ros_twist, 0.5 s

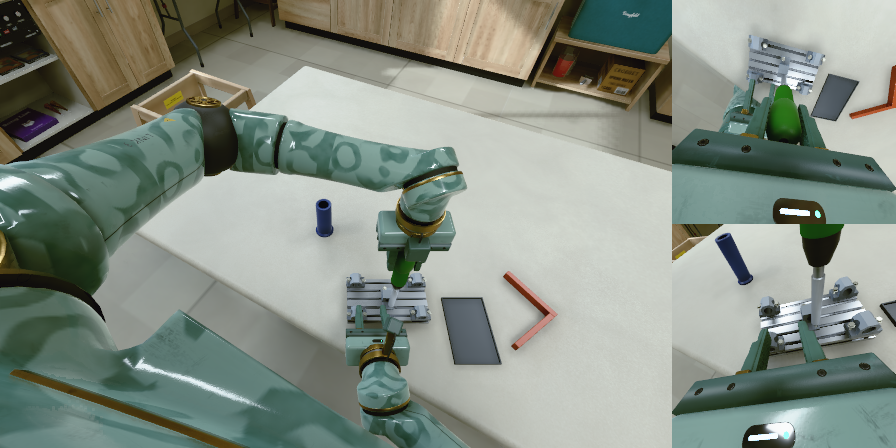R 375 113 61, 77 45 -46, 50 -86 0, 39. L 425 87 208, 0 0 -100, 50 -87 0, 36. Base. Camera 99 37 718, 53 31 -79, 50 -87 0

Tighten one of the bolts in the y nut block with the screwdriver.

right_twist: {linear: {x: 0.000, y: 0.000, z: 0.000}, angular: {x: 0.00, y: 0.00, z: 0.00}}
right_gripper: {position: 0.039}
left_twist: {linear: {x: 0.000, y: -0.004, z: -0.008}, angular: {x: 0.00, y: 0.00, z: 0.00}}
left_gripper: {position: 0.026}
cmd_vel: {linear: {x: 0.000, y: 0.000}, angular: {z: 0.000}}
